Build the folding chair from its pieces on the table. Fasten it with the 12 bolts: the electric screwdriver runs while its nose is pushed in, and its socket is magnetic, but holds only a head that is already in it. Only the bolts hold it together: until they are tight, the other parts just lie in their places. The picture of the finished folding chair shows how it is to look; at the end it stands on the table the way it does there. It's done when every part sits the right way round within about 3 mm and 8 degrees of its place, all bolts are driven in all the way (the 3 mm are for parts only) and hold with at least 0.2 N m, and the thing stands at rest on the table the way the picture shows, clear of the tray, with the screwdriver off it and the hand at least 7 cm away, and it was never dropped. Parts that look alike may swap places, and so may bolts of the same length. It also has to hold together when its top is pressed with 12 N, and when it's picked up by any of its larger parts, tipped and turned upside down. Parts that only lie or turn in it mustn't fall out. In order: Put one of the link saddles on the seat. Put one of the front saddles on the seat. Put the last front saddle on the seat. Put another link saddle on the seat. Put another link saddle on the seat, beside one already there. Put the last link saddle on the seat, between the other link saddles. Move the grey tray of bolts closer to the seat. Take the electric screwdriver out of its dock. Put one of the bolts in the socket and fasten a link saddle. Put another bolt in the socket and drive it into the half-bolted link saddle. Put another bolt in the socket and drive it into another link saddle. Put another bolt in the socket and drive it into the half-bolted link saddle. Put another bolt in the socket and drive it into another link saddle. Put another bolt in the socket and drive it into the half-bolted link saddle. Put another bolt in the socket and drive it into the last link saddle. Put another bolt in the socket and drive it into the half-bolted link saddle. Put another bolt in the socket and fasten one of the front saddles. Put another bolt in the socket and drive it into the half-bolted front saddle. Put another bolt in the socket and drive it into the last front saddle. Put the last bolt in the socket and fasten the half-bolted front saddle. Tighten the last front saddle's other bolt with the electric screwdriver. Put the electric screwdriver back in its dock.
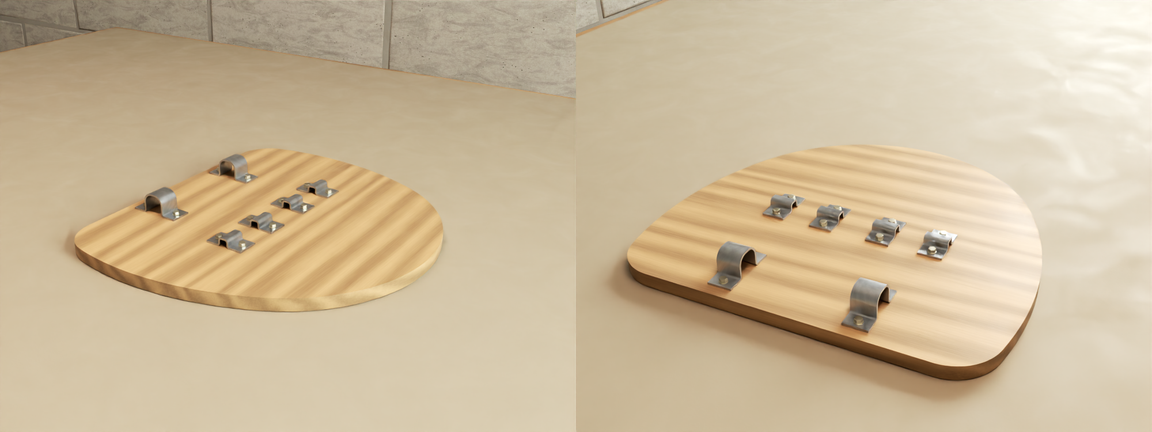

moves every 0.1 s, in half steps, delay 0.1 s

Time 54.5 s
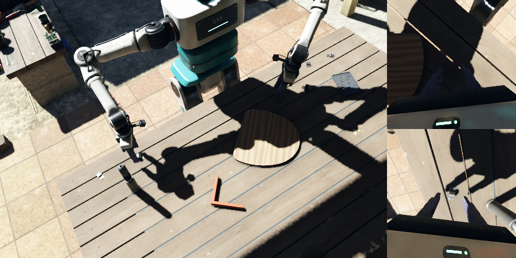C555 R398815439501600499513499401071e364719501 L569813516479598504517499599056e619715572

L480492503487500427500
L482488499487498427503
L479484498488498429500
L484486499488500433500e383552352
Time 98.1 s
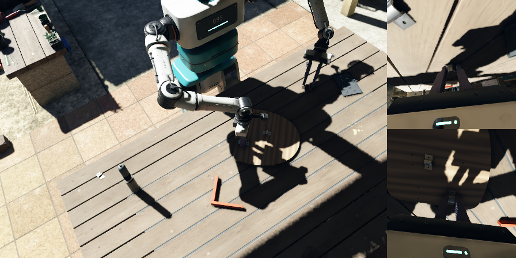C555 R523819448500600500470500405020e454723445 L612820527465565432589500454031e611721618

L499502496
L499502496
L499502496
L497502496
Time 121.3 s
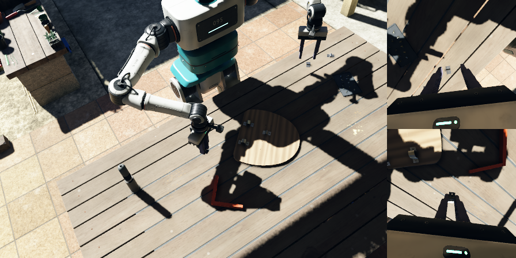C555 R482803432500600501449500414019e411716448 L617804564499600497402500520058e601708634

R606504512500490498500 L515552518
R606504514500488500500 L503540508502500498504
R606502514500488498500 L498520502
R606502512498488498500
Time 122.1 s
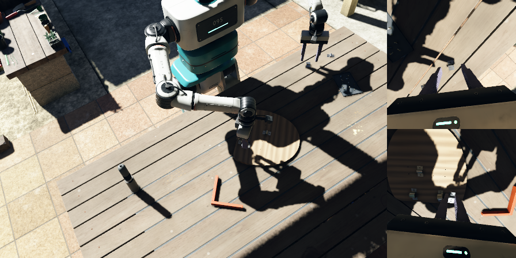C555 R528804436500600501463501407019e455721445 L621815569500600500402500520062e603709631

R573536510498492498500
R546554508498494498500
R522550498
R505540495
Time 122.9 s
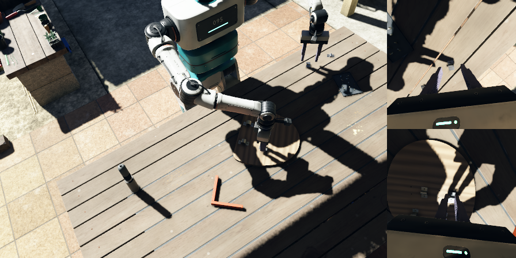C555 R545816438501600500470500405019e473728453 L621815569500600500402500520059e602709631

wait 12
R500502500
R500506500
R502510498
R500510498
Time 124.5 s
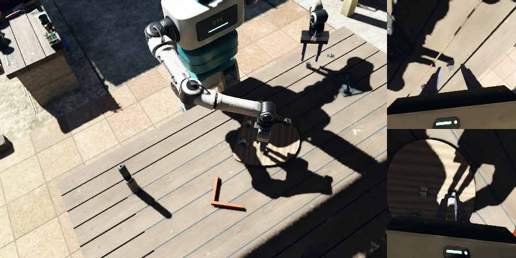C555 R545816438501600500470500405019e473729453 L621815569500600500402500520059e602709631

R500510500
R500508500
hold
R500502500
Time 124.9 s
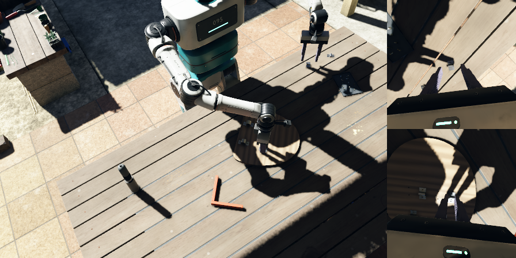C555 R545818438501600500470500405019e474730453 L621815569500600500402500520059e602709631

R500504500
R500504500
R500504500
R500506500
R500508500
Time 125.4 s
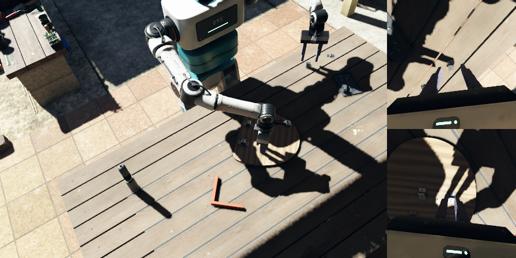C555 R545819438501600500470500405019e474730453 L621815569500600500402500520059e602709631

R500500500
hold
hold
hold
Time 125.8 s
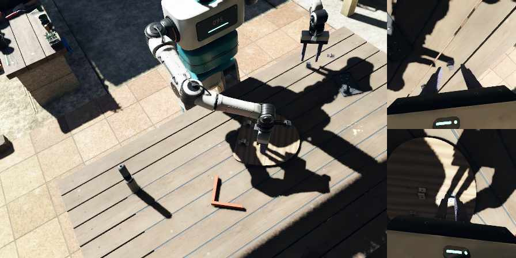C555 R545819437501600500470500405019e474730453 L621815569500600500402500520059e602709631

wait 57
L500502500500500500480
L502512500
L504522499500498500470
L502526500
L500526500
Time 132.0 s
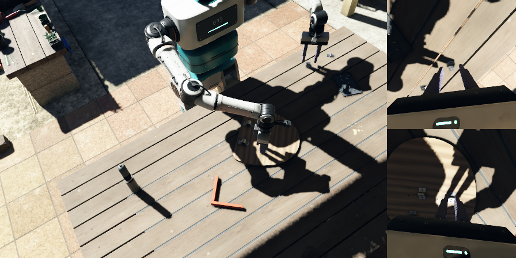C555 R545819438501600500470500405019e474730453 L621817569500600500402500519038e603710630

L500522500
L500518500
hold
hold
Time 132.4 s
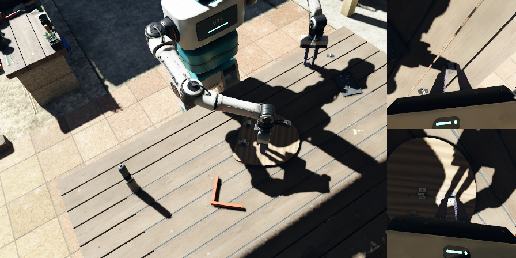C555 R545819438501600500470500405019e474730453 L621822569500600500402500519029e605711628

L500500500
L500500500500498500471
hold
L500500500500500500500
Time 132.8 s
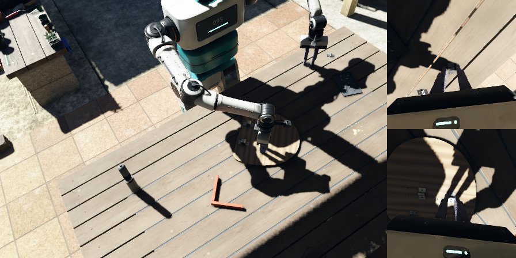C555 R545819438501600500470500405019e474730453 L621823569500600500402500518029e605711628

hold
hold
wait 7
R500500500500500502514 L502492500
R500500500500500502508 L502472498
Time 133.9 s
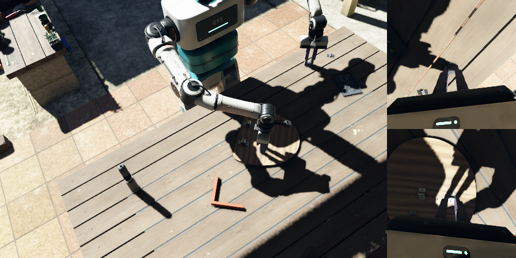C555 R545819438500600500470500405019e474730454 L622822569500600500402500519019e605711628

R500492502 L499448494500502500500
R500468500 L491426485500506500500
R497442496 L479426471500514500500
R489422494502498500500 L460454446500528500500
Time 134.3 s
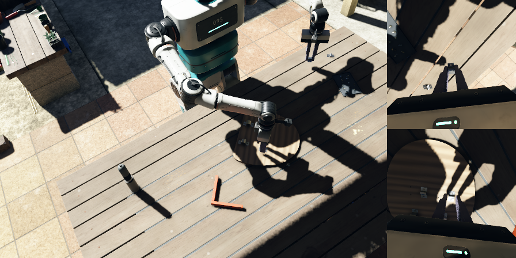C555 R545814438500600500470500405027e474729453 L620810567500600499402500522019e602709631

R469422487502494500505 L446484424502538502500
R437444478500488500500 L445498416502542500500
R412466473500486500509 L445502416500542500500
R399474471502484502500 L442502415498540500500
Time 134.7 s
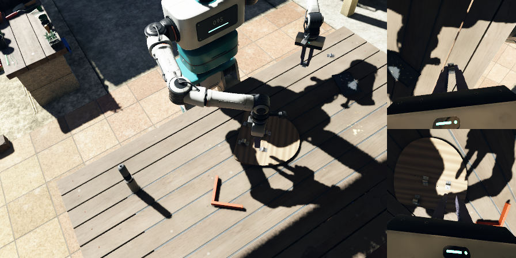C555 R535800434500600500476500403027e464720447 L609806551500600501412500548019e608713624

R399474471502484502513 L442500415498540500500
R402476473500484502500 L443500417498542500500e533530411
R402476475500484502504e408482494 L443498417498542500500
R402476476502484502500 L445498416500540500500e519526399
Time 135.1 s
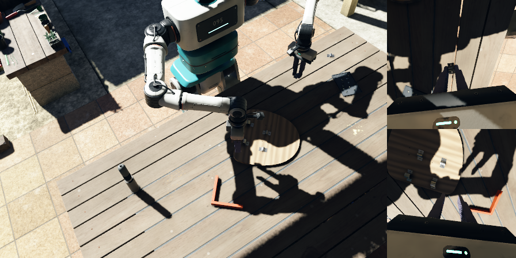C555 R513794428500600500488500401045e442717443 L597806533500600500432501573019e616721606

R404474476502484500504 L444502414500540502500
R404476476500484502500 L444502414500540502500
R404476474500484502504 L447496416498542500500
R406474472500484502500 L447492416498542500500
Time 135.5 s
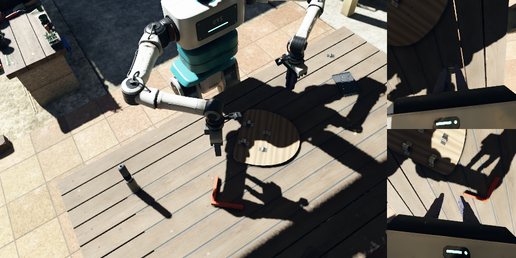C555 R492789423500600500500500400053e423712445 L584806514499600501457499590019e619726583

R406474472500484502503 L449492416498540498500
R407474470500484500500 L446492414498540498500
R405474468502484502504 L445494416500542500500e471500402
R403470470502484502500 L445498418500542500500
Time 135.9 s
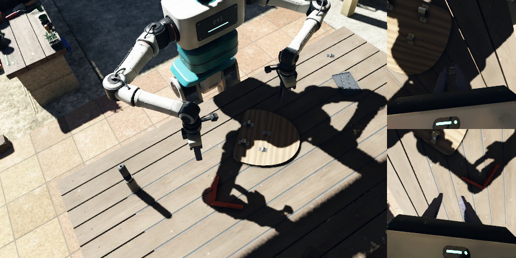C555 R471783417501600500512500401060e406711450 L572804496500600500487500599019e615730561

R401468471500484502504 L447500418498540500500
R401472471500484500500 L449498416498540500500
R402478473500484500504 L451506419498538500500
R398478475500484502500 L460532436498530500500
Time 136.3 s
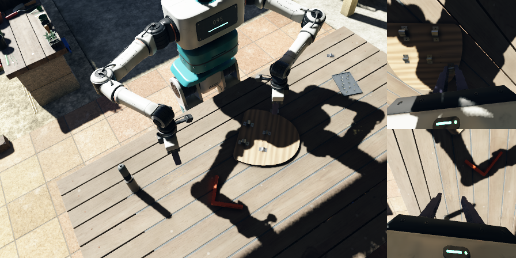C555 R450777411501600501525500403068e393710458 L560804478500600501518499598019e605730541

R399474477500484502504 L474550458498518500500
R404470476500484502500 L491550481498508500500
R406472474500484502504 L501536496
R406474474498484502500 L502518502
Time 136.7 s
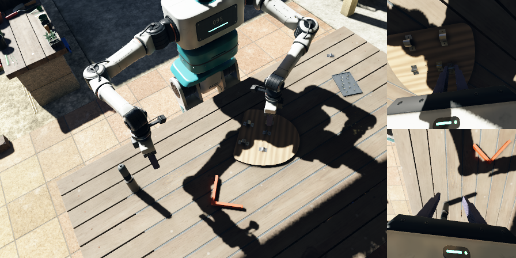C555 R428771405501600501536500407076e385711465 L556813470500600500530500595019e597733532

R404474474498484500503 L502506502
R404474476500484500500
R415478478500486502500
R438482482500490502500
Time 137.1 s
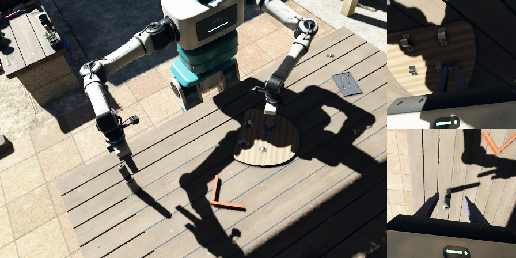C555 R407765400501600501547500412078e381711469 L556815470500600500530500595019e597735532

R459488489500494502500
R481496493
R495500497498500502505
hold
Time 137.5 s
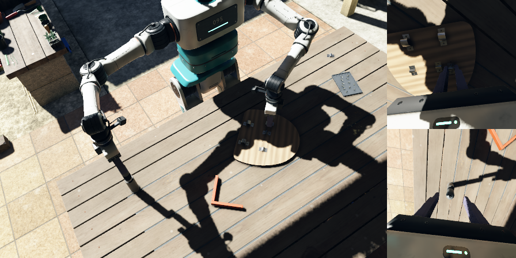C555 R400763398501600501551500414078e381711469 L556815470500600500530500595019e597735532

hold
R500500500500500500497
hold
hold
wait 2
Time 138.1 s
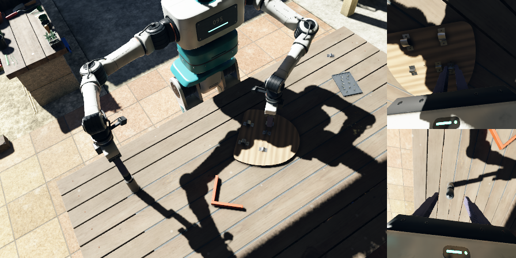C555 R400763398500600500551500414083e381711469 L556815470500600500530500595019e597735532

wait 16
L498502500
L498506500
L496508501
L496508503
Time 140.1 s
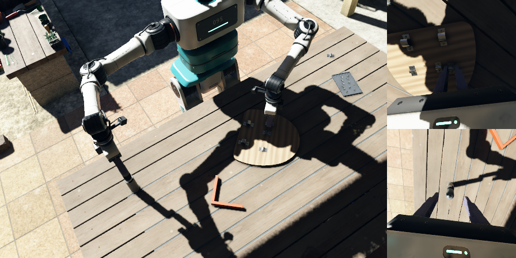C555 R400763398500600500551500414081e381711469 L556815470500600500530500595019e597735532

L496510503
L496510503
L498510500
hold
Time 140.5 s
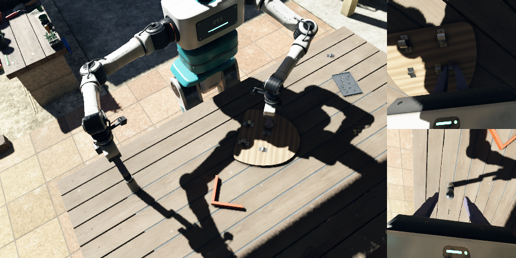C555 R400763398500600500551500414081e381711469 L555817471500600500530500595019e596736532

L500506500
L500506500
L500506500
L500504500
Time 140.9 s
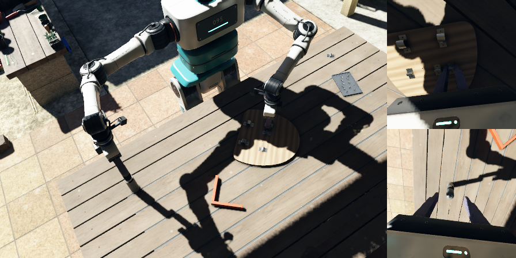C555 R400763398500600500551500414081e381711469 L555819471500600500530500595019e596737532

L500504500
L500504500
L500506500
L500500500
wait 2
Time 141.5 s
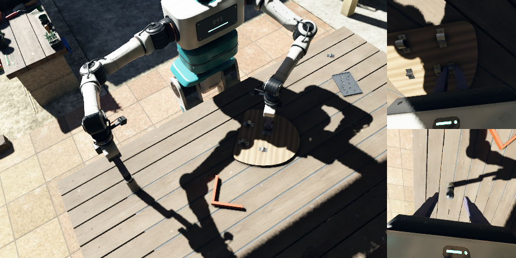C555 R400763398500600500551500414081e381711469 L555819471500600500530500595019e596737532

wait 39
L500500500500500500514
L500500500500500500508
hold
hold
hold
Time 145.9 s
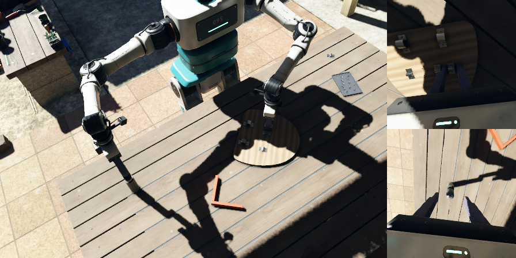C555 R400763398500600500551500414081e381711469 L555819471500600500530500595028e596737532

hold
L500498500
L498480500
L498454500
L503432508500500500504
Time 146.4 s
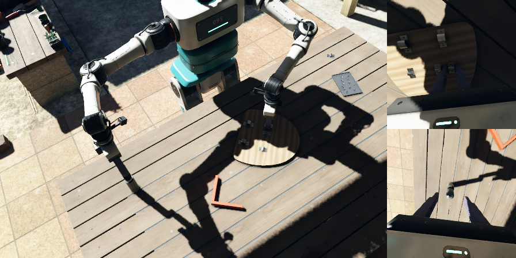C555 R400763398500600500551500414081e381711469 L555816471500600500530500595027e596736532

L516420520500498500500
L535444547500496500500
L555480572502494500506
L563500582502492500500
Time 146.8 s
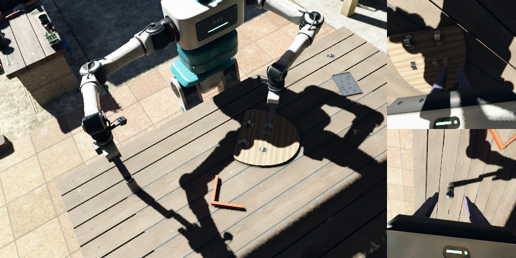C555 R400763398500600500551500414081e381711469 L560803478500600499528501596034e603729537

L565502584502490502503
L571502583502492502500
L577500580502492500500
L577500580502492500500
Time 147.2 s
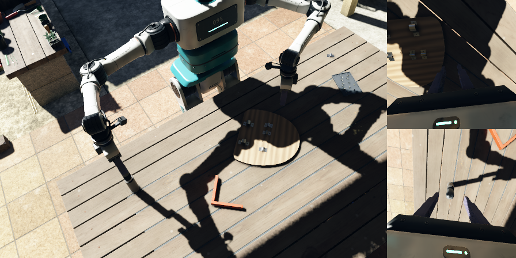C555 R400763398500600500551500414081e381711469 L576803496500600499522501598036e614728557

L573500581502492500504
L569500581502492500500
L567500582502492500503
L569504579500492500500
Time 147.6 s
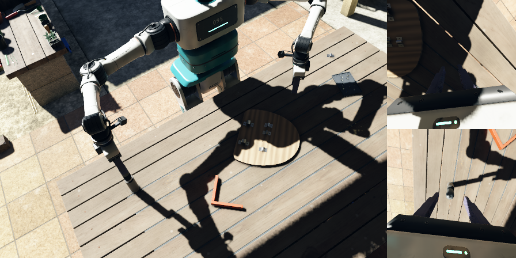C555 R400763398500600500551500414081e381711469 L592803513500600500516500599043e619725580

L570506577500490500500
L572506577502490500500
L572504577502492500505
L570502577502492500500
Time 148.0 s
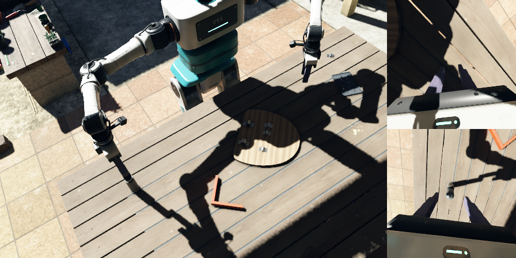C555 R400763398500600500551500414081e381711469 L607804530500600500509500600049e617720601

L565500580500492500500
L567498580500492500500
L571498581502492500505
L573496581502492498500
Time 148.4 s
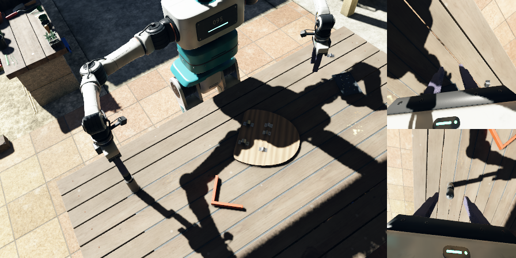C555 R400763398500600500551500414081e381711469 L622804547499600500503500600054e612715617

L573496581500492498500
L571496581500492500500
L569498579502492500505e477494530
Re500500500 L567500580502492500500
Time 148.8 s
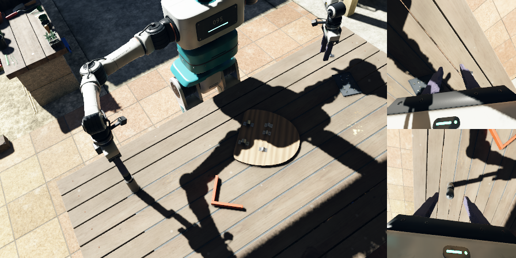C555 R400763398500600500551500414081e381711469 L638803565500600500497500600059e606711627

L565504582500492500500e485496521
L559522571500492498500
L548546555502494498500
L528552534502496500500
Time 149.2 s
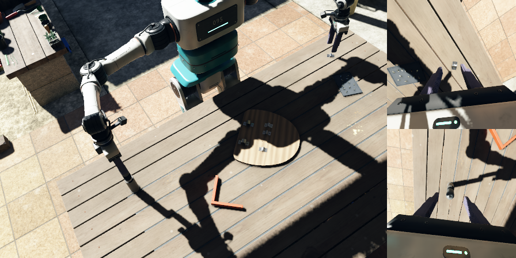C555 R400763398500600500551500414081e381711469 L652807581500600499491501600058e603710631

L508546513500498500504
L500530502
hold
hold
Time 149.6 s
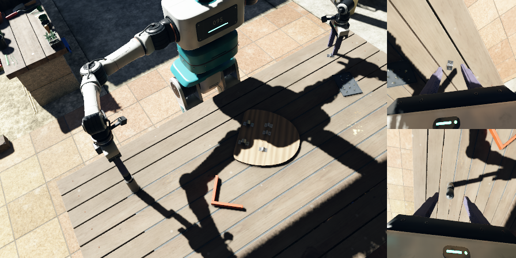C555 R400763398500600500551500414081e381711469 L654815584500600500490500600062e605712628

L498498500500500500497
hold
L500500500
L500500500500500500507
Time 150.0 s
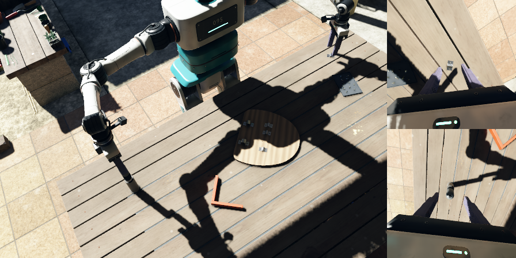C555 R400763398500600500551500414081e381711469 L654815584500600500490500600062e605711628

hold
L500500500
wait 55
L500500500500500500481
L500510498500516500500
L499522494500536498470
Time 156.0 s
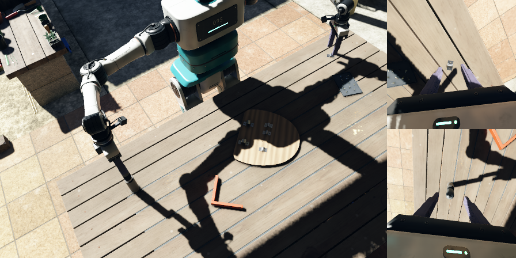C555 R400763398500600500551500414081e381711469 L654815584500600500491500600059e605712628

L501526492500540498500
L501524492500534500500
L499522496500522500500
L498520500500510500500
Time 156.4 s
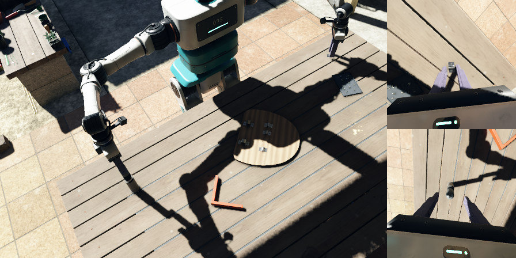C555 R400763398500600500551500414081e381711469 L654820582500600500518500598029e607713626

L498512502
L500504500500500500471
hold
hold
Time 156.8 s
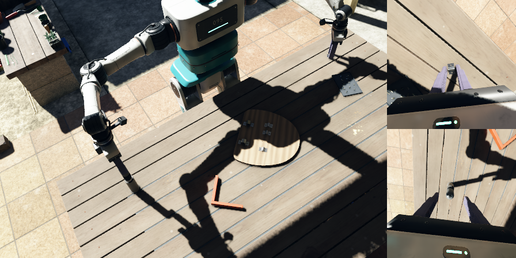C555 R400763398500600500551500414081e381711469 L654823582500600500521500598029e607713625

hold
hold
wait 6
L500482498
L501458496
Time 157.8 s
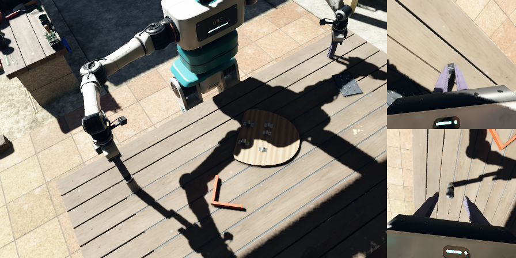C555 R400763398500600500551500414081e381711469 L654822582500600500521500598019e607713625

L494436489
L482426479
L466442459
L454472435500502500500
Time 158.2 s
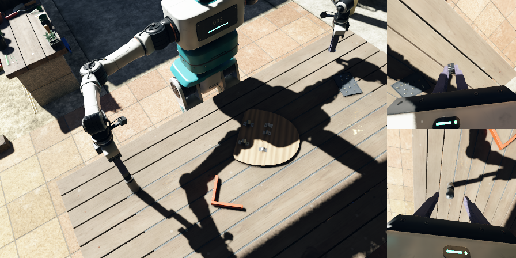C555 R400763398500600500551500414081e381711469 L651808579501600500520500598019e604711629

L443492421
L435498416500502502500
L432500414500502502500
L434502412
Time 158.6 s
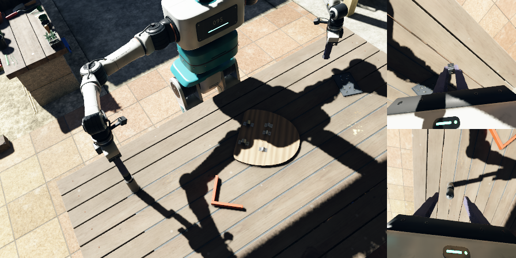C555 R400763398500600500551500414081e381711469 L638806562500600500522500598019e607712626

L434502414500502500500
L434498414e527516447
L435494416498502502500
L435496418e525516437
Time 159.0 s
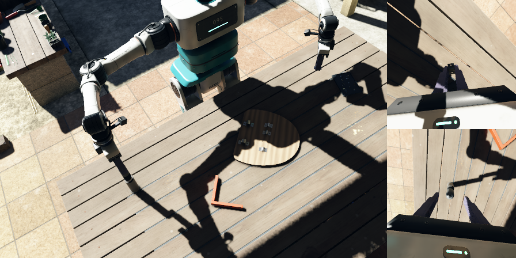C555 R400763398500600500551500414081e381710469 L624806543501600500523499597019e612716616

L437498420498502500500
L439498419
L439500417500502500500e520518415
L439500417
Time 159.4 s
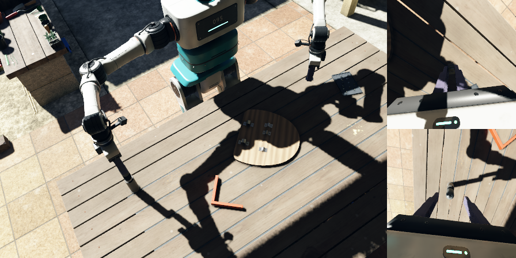C555 R400763398500600500551500414081e380710469 L610805525500600500524500597019e617720601

L439496417500502500500
L439496417498502502500
L439498419498502502500
L437498420498502500500
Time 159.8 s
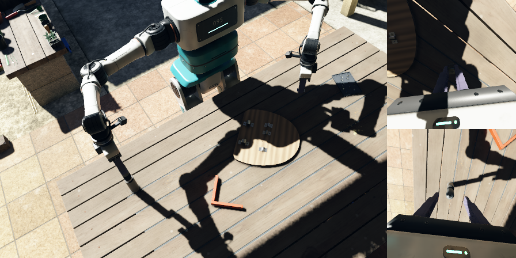C555 R400763398500600500551500414081e381711469 L596805507500600500525500597019e619724580

L435496418
L435496416500502500500
L435494416500504500500
L433494416
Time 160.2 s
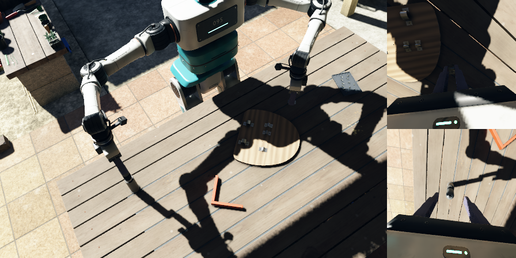C555 R400763398500600500551500414081e381711469 L582804490500600501527499596019e615727559

L433496418
L433498418498502500500
L433500418
L433502418
